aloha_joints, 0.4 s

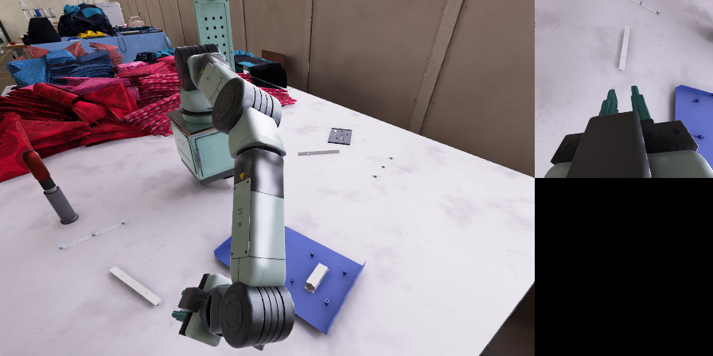R joints 6 87 -35 46 3 89 112, 458 -299 74, -70 -31 -65, -60 75 29, 27. Camera 772 -309 553, -69 44 -58, 56 83 -3
[0.096, 1.513, -0.617, 0.794, 0.046, 1.555, 1.954, 0.29]

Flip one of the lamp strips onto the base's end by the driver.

[0.062, 1.461, -0.700, 1.147, 0.090, 1.275, 2.180, 0.29]
